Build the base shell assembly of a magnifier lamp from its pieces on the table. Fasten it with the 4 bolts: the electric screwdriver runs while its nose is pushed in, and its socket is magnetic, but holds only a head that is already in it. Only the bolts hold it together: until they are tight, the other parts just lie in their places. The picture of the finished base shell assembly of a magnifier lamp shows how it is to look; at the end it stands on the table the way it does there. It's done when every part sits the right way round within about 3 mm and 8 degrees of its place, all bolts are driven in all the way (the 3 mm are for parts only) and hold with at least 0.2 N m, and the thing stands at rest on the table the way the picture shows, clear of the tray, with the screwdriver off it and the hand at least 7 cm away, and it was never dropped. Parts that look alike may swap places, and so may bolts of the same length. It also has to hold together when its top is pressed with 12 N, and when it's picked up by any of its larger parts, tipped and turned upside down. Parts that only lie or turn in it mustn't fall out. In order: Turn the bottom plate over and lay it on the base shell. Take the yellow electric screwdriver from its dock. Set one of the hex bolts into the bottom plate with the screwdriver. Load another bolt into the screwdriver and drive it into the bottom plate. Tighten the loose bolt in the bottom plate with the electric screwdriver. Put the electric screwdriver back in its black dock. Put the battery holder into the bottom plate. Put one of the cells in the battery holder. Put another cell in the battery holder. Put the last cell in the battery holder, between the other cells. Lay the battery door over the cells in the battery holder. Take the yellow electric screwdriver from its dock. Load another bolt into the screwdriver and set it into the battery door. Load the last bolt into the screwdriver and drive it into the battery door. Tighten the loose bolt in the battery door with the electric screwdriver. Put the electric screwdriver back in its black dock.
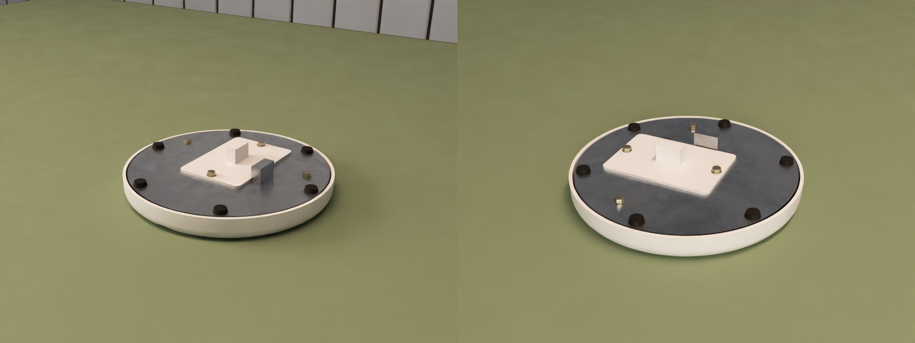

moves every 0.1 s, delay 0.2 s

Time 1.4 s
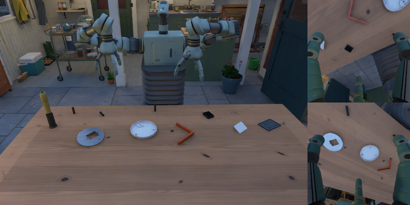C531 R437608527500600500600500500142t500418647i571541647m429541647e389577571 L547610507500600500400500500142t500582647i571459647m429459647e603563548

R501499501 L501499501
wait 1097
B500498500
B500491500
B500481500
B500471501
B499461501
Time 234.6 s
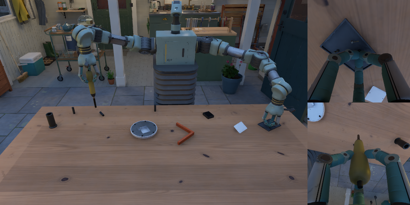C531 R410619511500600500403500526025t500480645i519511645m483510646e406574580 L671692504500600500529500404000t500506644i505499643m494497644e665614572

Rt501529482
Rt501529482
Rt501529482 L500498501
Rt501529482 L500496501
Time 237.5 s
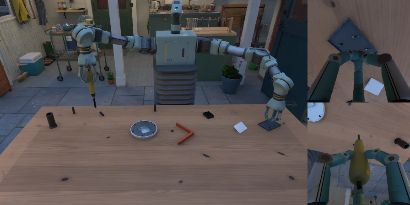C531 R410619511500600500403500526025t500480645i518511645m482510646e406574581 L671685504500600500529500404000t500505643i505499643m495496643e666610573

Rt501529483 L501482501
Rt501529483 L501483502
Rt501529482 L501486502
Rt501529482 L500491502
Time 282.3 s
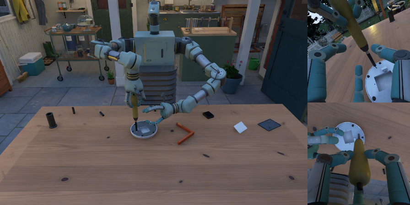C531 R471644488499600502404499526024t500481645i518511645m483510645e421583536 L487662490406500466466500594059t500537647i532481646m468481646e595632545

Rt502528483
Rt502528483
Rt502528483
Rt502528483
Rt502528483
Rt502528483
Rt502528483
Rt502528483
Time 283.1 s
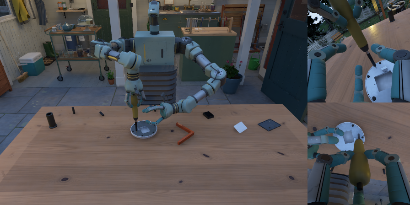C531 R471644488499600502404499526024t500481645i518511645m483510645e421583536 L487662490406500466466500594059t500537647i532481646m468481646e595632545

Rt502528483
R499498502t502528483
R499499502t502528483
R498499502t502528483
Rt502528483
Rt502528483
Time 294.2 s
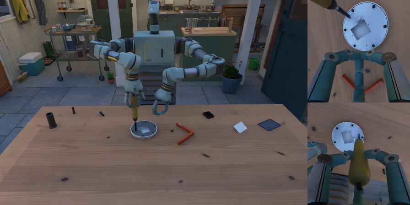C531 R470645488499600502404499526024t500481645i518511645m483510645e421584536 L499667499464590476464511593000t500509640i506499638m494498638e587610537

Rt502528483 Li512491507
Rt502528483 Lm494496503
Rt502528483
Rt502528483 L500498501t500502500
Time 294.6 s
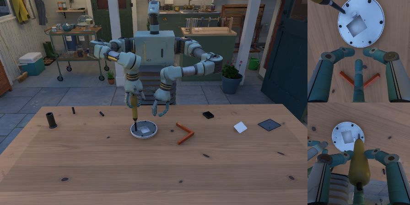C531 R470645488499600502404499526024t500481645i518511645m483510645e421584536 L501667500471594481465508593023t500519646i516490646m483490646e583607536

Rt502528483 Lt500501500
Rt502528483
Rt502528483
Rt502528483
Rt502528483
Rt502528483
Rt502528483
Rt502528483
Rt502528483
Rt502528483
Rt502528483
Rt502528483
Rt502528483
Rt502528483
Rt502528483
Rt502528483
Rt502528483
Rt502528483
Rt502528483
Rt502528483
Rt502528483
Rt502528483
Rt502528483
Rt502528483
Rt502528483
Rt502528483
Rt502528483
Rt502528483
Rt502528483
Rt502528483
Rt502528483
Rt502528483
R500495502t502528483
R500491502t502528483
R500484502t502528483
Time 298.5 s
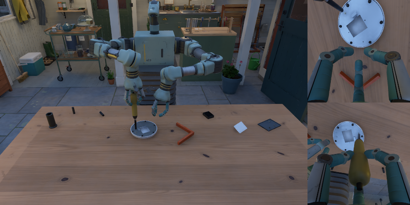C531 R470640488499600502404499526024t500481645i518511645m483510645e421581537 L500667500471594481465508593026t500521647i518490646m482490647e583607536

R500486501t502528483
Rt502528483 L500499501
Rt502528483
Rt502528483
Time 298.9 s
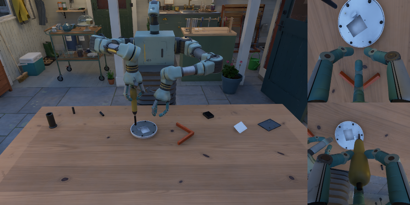C531 R471634488499600502404499526024t500481645i518511645m483510645e422577538 L501667500471594481465508593026t500521647i518490646m482490647e583607536

Rt502528483
Rt502528483
Rt502528483
Rt502528483 B500506500
Rt502528483 B500518500
Rt502528483 B500534500
Rt502528483 B499548501
Rt502528483 B499557502
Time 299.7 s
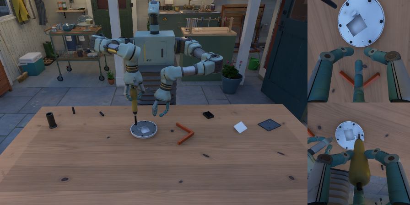C531 R472634487500600502404499526024t500481645i518511645m483510645e425577538 L502667500472594481465508593026t500521647i518490646m482490647e586607536

Rt502528483 B499559502
Rt502528483 B500554501
R494498501500500499500t502528483 B500544500
Rt502528483 B500529500
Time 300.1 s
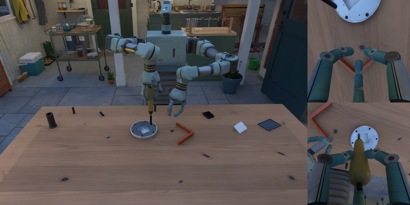C531 R492633488499600502403498526024t500481645i518511645m483510645e447577537 L522667500471594481465508593026t500521647i518490646m482490647e608607537

Rt502528483
Rt502528483
Rt502528483
R499498502t502528483
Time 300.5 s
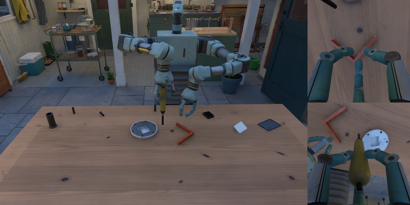C531 R509633488499600502403498526024t500481645i518511645m483509645e458577538 L538667500471594481465508593026t500521647i518490646m482490647e620607536

Rt502528483
Rt502528483
Rt502528483
Rt502528483
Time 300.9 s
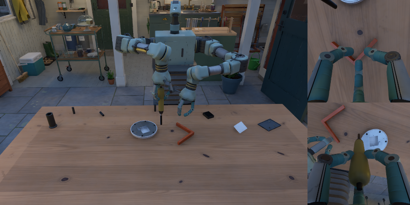C531 R506634488500600502403499526024t500481645i518511645m483510645e459577538 L536667500472594481465508593026t500521647i518490646m482490647e620607536

Rt502528483
Rt502528483
Rt502528483
Rt502528483
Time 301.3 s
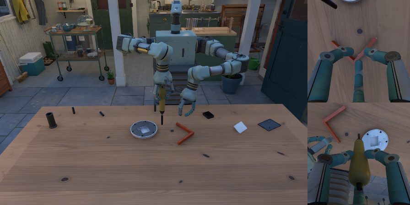C531 R507634488499600502403499526024t500481645i518511645m483510645e459577538 L537667500471594481465508593026t500521647i518490646m482490647e620607536

Rt502528483
Rt502528483
Rt502528483
Rt502528483
Rt502528483
Rt502528483
R500496502t502528483 L504499502500498500500
R500494502t502528483 L510499503501496500500
R500491502t502528483i467476472 L522500504503491500500
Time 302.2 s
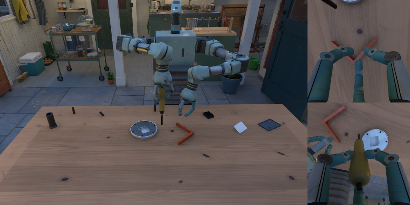C531 R507634488499600502403499526024t500481645i518511645m483510645e459577538 L537667500471594481465508593026t500521647i518490646m482490647e620607536

R501487502t502528483 L534501505506486501500
R501484502t502528483 L549503508508480501500
R502483502t502528483i467477473 L561504510509475501500
R501485502t502528483 L568504511510472500500
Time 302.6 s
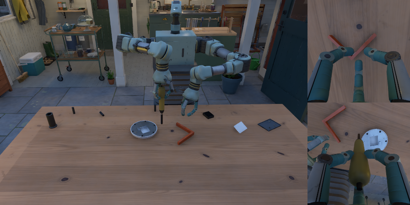C531 R507632488500600502403499526024t500481645i519510645m483510645e459576538 L543667501473594481457505590026t500521647i518490646m482490647e624607538

R501488502t503528483 L571503510510471500500t500499500i499501500m502501500
Rt503528483i466477472 L572503508510471500500t500496499i495503498m505503498
Rt503528483m528483480 L573504508510470500500t500488495i485509492m515509492
Rt503528483i466477473 L573505508510469499500t500480490i476514485m524514485
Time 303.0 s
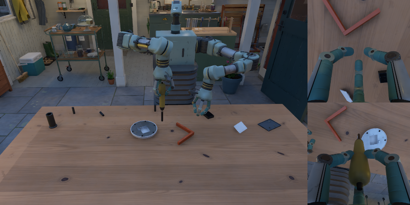C531 R507627488499600502403499526024t500481645i519510645m484510645e460573539 L564669503477596484432496573025t500521646i518490646m482490647e640608546

Rt503528483 L572505509509469499500t500483491
Rt503528483i466477472 L571505509509469498500t500492496i489506493m511506493
Rt503528483 L570505509508469498500t500494497i491504495m510504495
Rt503528483 L571505509508469498500t500495498i492503496m508503496
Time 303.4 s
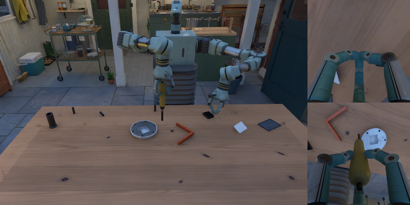C531 R508627488499600502403499526024t500481645i519510645m483509645e460573539 L589671506482598488411489545000t500508642i506498640m494498640e654608558

Rt503528483 L572505509507469498500t500508505i509494506m491494506
Rt503528483 L573504509507469498500
Rt503528483 L574505509506469497500t500505504i506495505m494495505
Rt503528483 L574504510506469497500t500499500i500499500m501500500
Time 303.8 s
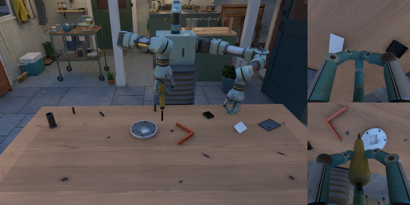C531 R508627488499600502403499526024t500481645i518510645m483509645e460573539 L613673508487599492401488509000t500510643i507497642m493497642e664608569

Rt503528483 L574505511505469496500t500499500i500500501m500500501
Rt503528483 L572504511505469496500
Rt503528483 L571505511505469496500
Rt503528483 L567507509504471496500m499500500
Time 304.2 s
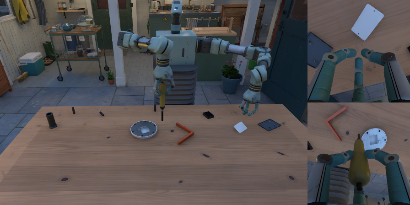C531 R508627488499600502403499526024t500481645i518510645m483509645e460573539 L638675511492600495404491473012t500514646i512493646m488493646e670608579

Rt503528483 L564511509503474496500
Rt503528483 L555513507502479496500
Rt503528483 L545514506501484497500
Rt503528483 L530512505501490498500
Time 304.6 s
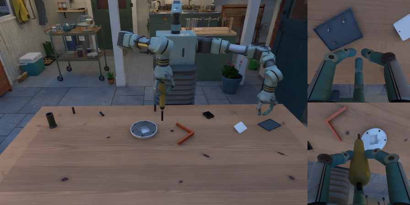C531 R508627488499600502403499526024t500481645i518510645m483509645e460573539 L662678514497600499419497442014t500515647i513493647m487493647e673608585

Rt503528483 L518510504
Rt503528483 L508506503
Rt503528483
Rt503528483 L500500501
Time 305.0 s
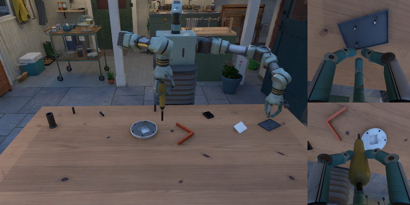C531 R508627488499600502403499526024t500481645i518510645m483509645e460573539 L675683516500600500428500431014t500515647i513493647m487493647e673610586

Rt503528483
Rt503528483
Rt503528483
Rt503528483
Rt503528483
Rt503528483
Rt503528483
Rt503528483
Rt503528483
Rt503528483
Rt503528483
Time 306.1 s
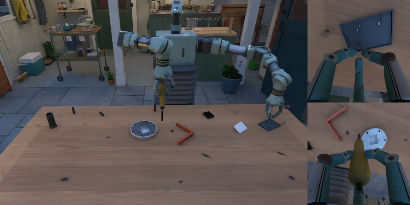C531 R508627488499600502403499526024t500481645i518510645m483509645e460573539 L676684516500600500428500431014t500515647i513493647m487493647e673610586

Rt503528483
Rt503528483
Rt503528483
Rt503528483
Rt503528483
Rt503528483
Rt503528483
Rt503528483
Rt503528483
Rt503528483
Rt503528483
Rt503528483
Rt503528483
Rt503528483
Rt503528483
Rt503528483
Rt503528483
Rt503528483 Lt500498500i498501500m502501500
Rt503528483i466478472 L500501500t500495498i494503497m506503497
Rt503528483 L500504498t500489495i486508492m514508492
Rt503528483 L501509495t500482490i477513484m523513484
Rt503528483i466477472 L500513493t500476484i471517474m529516475
Rt503528483 L501514495t500476483i471516473m529516473
Rt503528483 L500512498i471516473
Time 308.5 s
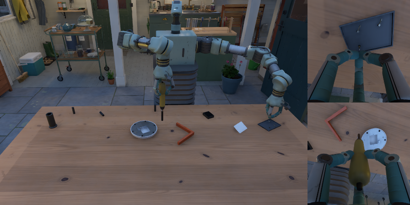C531 R508627488499600502403499526024t500481645i518511645m483509645e460573539 L676686515500600500428500431000t500508644i506497643m494497643e672611585

Rt503528483 L499507500
Rt503528483 L499504501
Rt503528483
Rt503528483 L501499499
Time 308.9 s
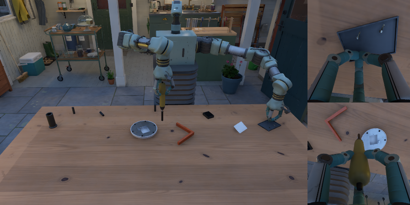C531 R508627488499600502403499526024t500481645i518511645m483509645e460573539 L676691514500600500428500431000t500506644i505498643m495498643e671613582

Rt503528483 L501498498
Rt503528483 L502498497
Rt503528483 L502498497
Rt503528483 L503497496
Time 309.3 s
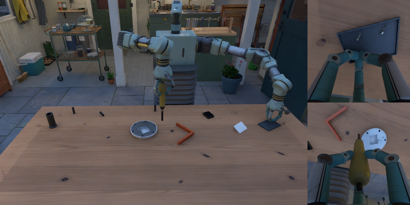C531 R508627488499600502403499526024t500481645i518511645m483509645e460573539 L677691513500600500428500431000t500506644i505498643m495498643e670614582

Rt503528483 L499498501
Rt503528483
Rt503528483
Rt503528483
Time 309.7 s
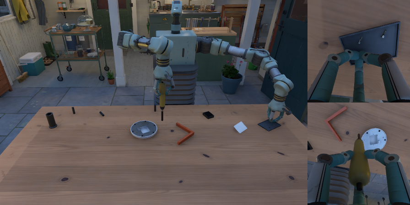C531 R508627488499600502403499526024t500481645i518511645m483509645e460573539 L678691512500600500428500431000t500506644i505498643m495498643e670614580

Rt503528483
Rt503528483
Rt503528483
Rt503528483 L499498501
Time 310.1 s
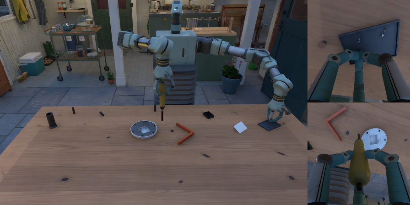C531 R508627488499600502403499526024t500481645i518511645m483509645e460573539 L677691512500600500428500431000t500506644i505498643m495498643e670614581

Rt503528483 L500497499
Rt503528483 L502497498
Rt503528483 L503497496
Rt503528483 L503497496
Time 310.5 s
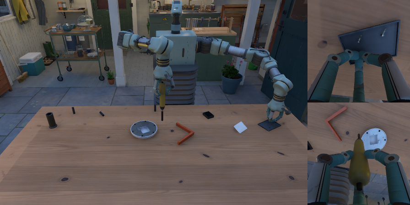C531 R508627488499600502403499526024t500481645i518511645m483509645e460573539 L677692512500600500428500431000t500506644i505498643m495498643e670614581

Rt503528483 L499498501
Rt503528483
Rt503528483
Rt503528483
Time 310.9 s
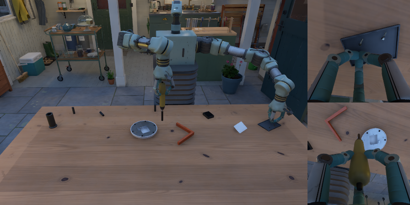C531 R508627488499600502403499526024t500481645i518511645m483509645e460573539 L678691511500600500428500431000t500506644i505498643m495498643e669614579

Rt503528483
Rt503528483
Rt503528483
Rt503528483
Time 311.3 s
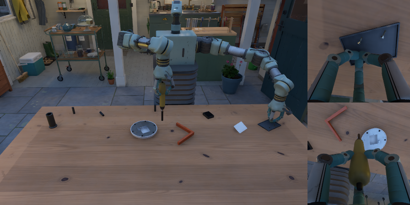C531 R508627488499600502403499526024t500481645i518511645m483509645e460573539 L678691511500600500428500431000t500506644i505498643m495498643e670614580

Rt503528483 L500498500
Rt503528483i466476472 L501498499
Rt503528483 L502498497
Rt503528483 L502498497
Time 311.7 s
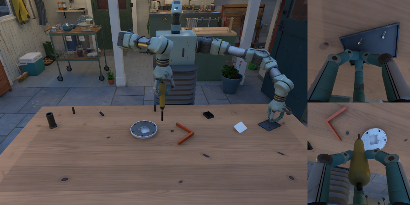C531 R508627488499600502403499526024t500481645i518511645m483509645e460573539 L678691511500600500428500431000t500506644i505498643m495498643e670614580

Rt503528483
Rt503528483 L500497500t500506503i506496504m495496504
Rt503528483
Rt503528483 Li505497503
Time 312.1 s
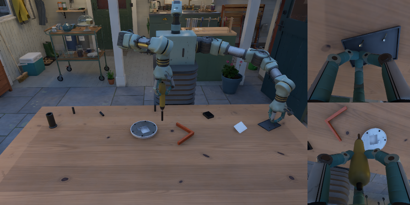C531 R508627488499600502403499526024t500481645i518510645m483509645e460573539 L679691510500600500428500431000t500506644i505498643m495498643e669614578

Rt503528483 L499495502t500502501
Rt503528483 L499491502t500503500i504498500m495497501
Rt503528483 L498485504t500503500
Rt503528483 L497482507m497499500
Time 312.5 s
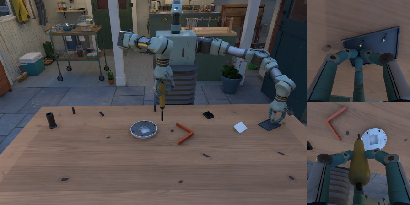C531 R508627488499600502403499526024t500481645i518510645m483509645e460573539 L679691510500600500428500431007t500512646i510494646m491494646e669614578

Rt503528483 L497482508
Rt503528483 L497485508
Rt503528483
Rt502528483
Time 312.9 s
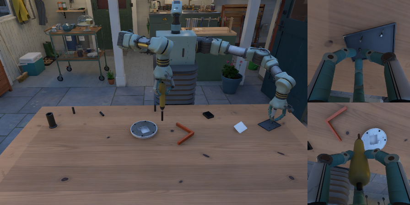C531 R508627488499600502403499526024t500481645i518510645m483509645e460573539 L679686511500600500428500431014t500515646i513493646m487493647e670612581

Rt502528483
Rt502528483
Rt502528483
Rt502528483
Rt502528483
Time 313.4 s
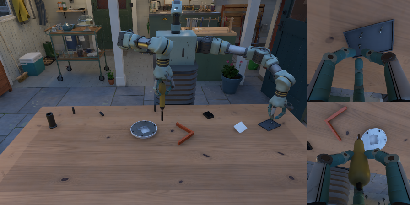C531 R508627488499600502403499526024t500481645i518510645m483509645e460573539 L678685512500600500428500431014t500515646i513493646m487493646e671611582

Rt502528483
Rt502528483
Rt502528483
Rt502528483
Rt502528483
Rt502528483
Rt502528483
Rt502528483
Rt502528483
Rt502528483
Rt502528483
Rt502528483
Rt502528483
Rt502528483
Rt502528483
Rt502528483
Rt502528483
Rt502528483
Rt502528483
Rt502528483 L499501502
Rt502528483 L498505502500501500500t500499500i499500500m501500500
Rt502528483 L498511503t500497499i496502499m505502498
Rt502528483 L497514503500502500500t500489494i486508492m515508491
Rt502528483 L498514503t500481489i477513484m524514483
Rt502528483 L499512502t500483490i479512484m521512484
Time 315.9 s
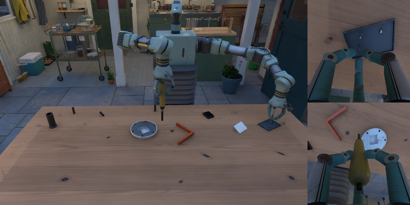C531 R508627488499600502403499526024t500481645i518510645m483509645e460573539 L678686513500600500428500431012t500514646i512493646m488493646e671611582

Rt502528483 L499508501t500487493i484509488m516509488
Rt502528483 L499506501t500489494i485508490m515508490
Rt502528483 L499503501t500490495i486507491m514508491
Rt502528483 Lt500491495i487507492m512507492
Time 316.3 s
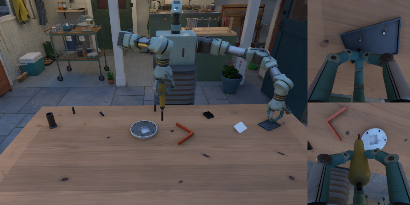C531 R508627488499600502403499526024t500481645i518510645m483509645e460573539 L678691513500600500427500432000t500507643i506497642m495497642e670614581

Rt502528483i467477472 Lt500506503i505496504m494496504
Rt502528483
Rt502528483 Lt500505503i503497503m496498503
Rt502528483m528484480 Lt500492496i489506493m512507493
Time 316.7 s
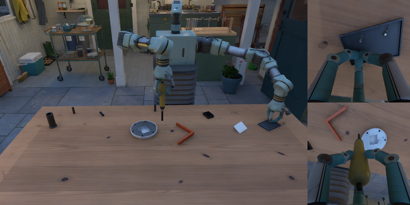C531 R508627488499600502403499526024t500481645i518510645m483509645e460573539 L678692513500600500427500432000t500508644i506497643m494497643e670614581

Rt502528483 Lt500481489i477514482m524514482
Rt502528483 Lt500478486i473516477m527516477
Rt502528483 Li475513479
Rt502528483 Lt500478484i471515473m530517472
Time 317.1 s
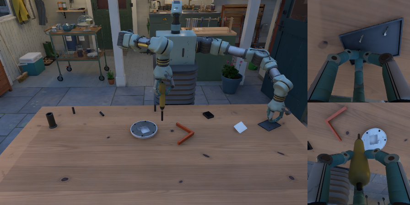C531 R508627488499600502403499526024t500481645i518511645m483509645e460573539 L678692513500600500427500432000t500507643i505499643m494497644e670614581

Rt502528483 Lt500478484
Rt502528483
Rt502528483
Rt502528483 L499497501
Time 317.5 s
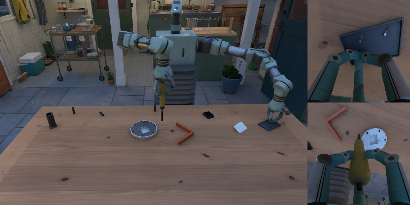C531 R508627488499600502403499526024t500481645i518511645m483509645e460573539 L678692513500600500427500432000t500505643i505499643m495497643e670614581

Rt502528483 L499495501
Rt502528483 L499489501
Rt502528483 L498482502
Rt502528483 L498478502
